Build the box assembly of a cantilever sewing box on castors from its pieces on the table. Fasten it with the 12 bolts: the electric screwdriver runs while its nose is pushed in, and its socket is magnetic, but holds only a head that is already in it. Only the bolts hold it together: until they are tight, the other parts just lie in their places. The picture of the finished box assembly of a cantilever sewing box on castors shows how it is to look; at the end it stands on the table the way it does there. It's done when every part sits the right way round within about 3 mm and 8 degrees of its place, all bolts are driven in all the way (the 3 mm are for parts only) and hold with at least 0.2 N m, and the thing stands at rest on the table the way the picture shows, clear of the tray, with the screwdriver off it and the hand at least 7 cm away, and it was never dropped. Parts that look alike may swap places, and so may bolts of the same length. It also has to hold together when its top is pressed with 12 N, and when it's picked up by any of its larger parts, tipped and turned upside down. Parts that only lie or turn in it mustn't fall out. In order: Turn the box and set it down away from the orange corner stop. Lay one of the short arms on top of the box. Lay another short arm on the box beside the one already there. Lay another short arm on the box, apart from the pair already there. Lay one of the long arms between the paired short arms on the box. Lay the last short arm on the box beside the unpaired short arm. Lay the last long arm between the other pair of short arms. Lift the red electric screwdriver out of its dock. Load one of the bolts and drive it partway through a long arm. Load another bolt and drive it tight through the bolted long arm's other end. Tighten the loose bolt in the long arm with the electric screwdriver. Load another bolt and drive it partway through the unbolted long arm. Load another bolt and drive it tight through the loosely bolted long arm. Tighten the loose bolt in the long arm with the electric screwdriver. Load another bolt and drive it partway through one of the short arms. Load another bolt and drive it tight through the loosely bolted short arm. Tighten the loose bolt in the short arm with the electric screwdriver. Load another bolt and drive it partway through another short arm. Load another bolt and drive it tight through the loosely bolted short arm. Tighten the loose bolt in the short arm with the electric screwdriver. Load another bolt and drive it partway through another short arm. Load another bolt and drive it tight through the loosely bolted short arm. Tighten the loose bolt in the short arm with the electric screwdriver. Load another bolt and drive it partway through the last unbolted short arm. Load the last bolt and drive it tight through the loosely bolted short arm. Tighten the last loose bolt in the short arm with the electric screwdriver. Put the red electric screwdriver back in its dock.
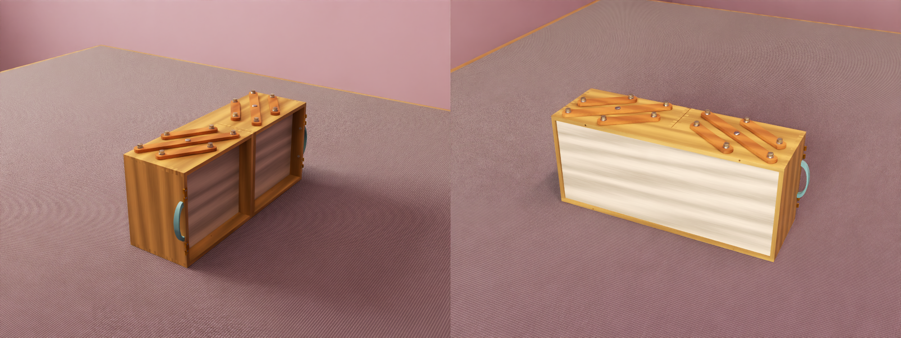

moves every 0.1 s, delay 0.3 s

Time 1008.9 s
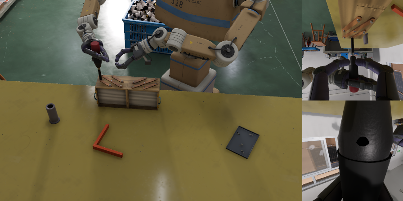C544 R449681491537498407593495537000t500524642i500531657e432667612 L462699511414550491510500401011t500514630i500486630e576676499

Rt512533466i489438477
R501498500t512533466i489438477
Rt512533466i489438477
Rt512533466i489438477
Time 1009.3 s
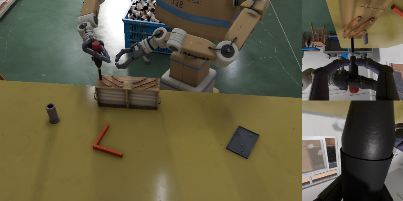C544 R450681492537499407593500537000t500524642i500531657e431666613 L462699511414550491510500401011t500514630i500486630e576676499

Rt512533466i489438477
Rt512533466i489438477
Rt512533466i489438477
Rt512533466i489438477
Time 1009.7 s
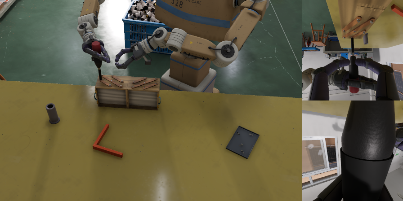C544 R450681491537499407593499537000t500524642i500531657e431666613 L462699511414550491510500401011t500514630i500486630e576676499

Rt512533466i489438477
Rt512533466i489438477
Rt512533466i489438477
Rt512533466i489438477
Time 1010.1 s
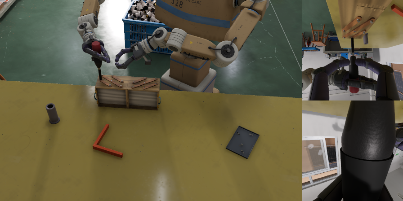C544 R450681491537499407593499537000t500524642i500531657e431666613 L462699511414550491510500401011t500514630i500486630e576676499

Rt512533466i489438477
Rt512533466i489438477
Rt512533466i489438477
Rt512533466i489438477
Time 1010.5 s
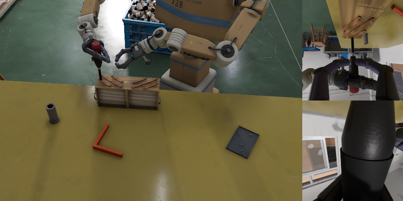C544 R450681491537499407593499537000t500524642i500531657e431666613 L462699511414550491510500401011t500514630i500486630e576676499

Rt512533466i489438477
Rt512533466i489438477
Rt512533466i489438477
Rt512533466i489438477
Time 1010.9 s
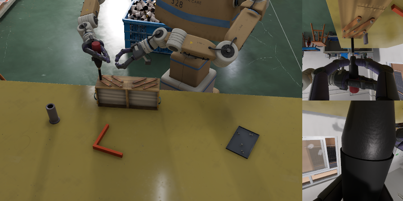C544 R450681491537499407593499537000t500524642i500531657e431666613 L462699511414550491510500401011t500514630i500486630e576676499

Rt512533466i489438477
Rt512533466i489438477
Rt512533466i489438477
Rt512533466i489438477
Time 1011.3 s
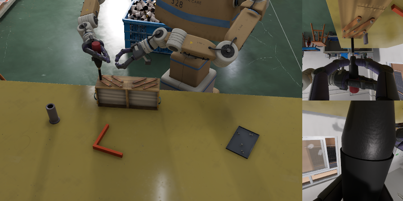C544 R450681491537499407593499537000t500524642i500531657e431666613 L462699511414550491510500401011t500514630i500486630e576676499

Rt512533466i489438477
Rt512533466i489438477
Rt512533466i489438477
Rt512533466i489438477
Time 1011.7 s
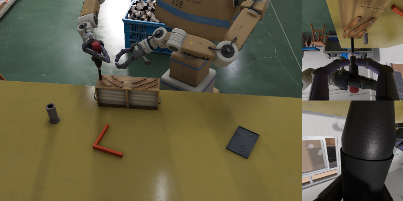C544 R450681491537499407593499537000t500524642i500531657e431666613 L462699511414550491510500401011t500514630i500486630e576676499

Rt512533466i489438477
Rt512533466i489438477
Rt512533466i489438477
R503499499502500502500t512533466i489438477
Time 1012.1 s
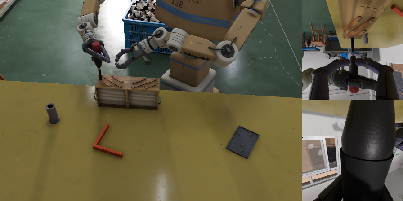C544 R450681491537499407593499537000t500524642i500531657e431666613 L462699511414550491510500401011t500514630i500486630e576676499

R504500496504500503500t512533466i489438477
R507503490509500504500t512533466i489438477
R509507484513499506500t512533466i489438477
R511510480516499508500t512533466i489438477
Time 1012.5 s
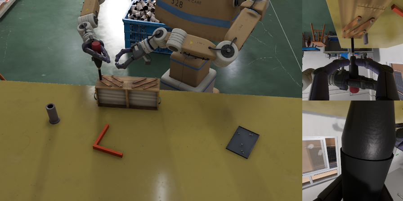C544 R450681491537500407593500537000t500524642i500531657e431666612 L462699511414550491510500401011t500514630i500486630e576676499

R512512479518500509500t512533466i489438477
R512514480518500509500t512533466i489438477
R510515483516500508500t512533466i489438477
R507508489512500506500t512533466i489438477
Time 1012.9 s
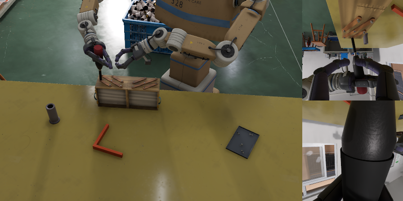C544 R453685485537517409593501538000t500524642i500531657e432660606 L462699511414550491510500401011t500514630i500486630e576676499

R505502495508501504500t512533466i489438477
R503494498t512533466i489438477
R502489501500499501500t512533466i489438477
R503485503497499499500t512533466i489438477
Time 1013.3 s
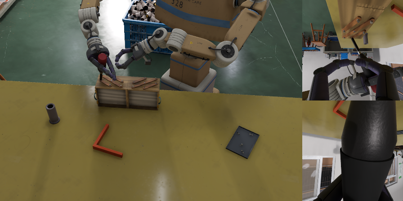C544 R456692478534540415592502538000t500524642i500531657e435653594 L462699511414550491510500401011t500514630i500486630e576676500

R505484504493499497500t512533466i489438477e496502506
R507485505490499495500t512533466i489438477
R507485507489498494500t512533466i489438477
R508485507488498494500t512533466i489438477
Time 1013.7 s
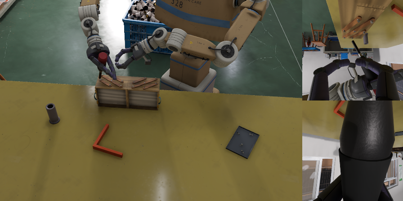C544 R457689478534540415592503538000t500524642i500531657e435651594 L462699511414550491510500401011t500514630i500486630e576676500

R508486507487498494500t512533466i489438477
R509486507487498494500t512533466i489438477
R507486506488498494500t512533466i489438477
R507489505490498495500t512533466i489438477
